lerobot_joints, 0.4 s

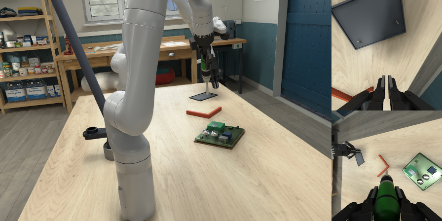R joints 30 18 -24 95 -1 41 -50, 387 110 1061, 18 44 -88, 4 -90 -44, 37. L joints -29 40 -2 94 -24 48 -55, 550 477 859, 16 -28 -95, 98 18 11, 6. Camera 71 -945 1265, 12 93 -34, 99 -16 -7
{"right_j1.pos": 30.2, "right_j2.pos": 18.0, "right_j3.pos": -23.6, "right_j4.pos": 95.1, "right_j5.pos": -1.3, "right_j6.pos": 41.3, "right_j7.pos": -50.4, "right_grip.pos": 43, "left_j1.pos": -29.0, "left_j2.pos": 40.1, "left_j3.pos": -1.6, "left_j4.pos": 93.5, "left_j5.pos": -24.0, "left_j6.pos": 48.2, "left_j7.pos": -55.4, "left_grip.pos": 7}

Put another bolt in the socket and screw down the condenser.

{"right_j1.pos": 30.1, "right_j2.pos": 17.8, "right_j3.pos": -23.7, "right_j4.pos": 95.1, "right_j5.pos": -1.4, "right_j6.pos": 41.2, "right_j7.pos": -50.3, "right_grip.pos": 33, "left_j1.pos": -28.3, "left_j2.pos": 43.1, "left_j3.pos": 6.7, "left_j4.pos": 91.1, "left_j5.pos": -29.9, "left_j6.pos": 44.7, "left_j7.pos": -78.8, "left_grip.pos": 10}
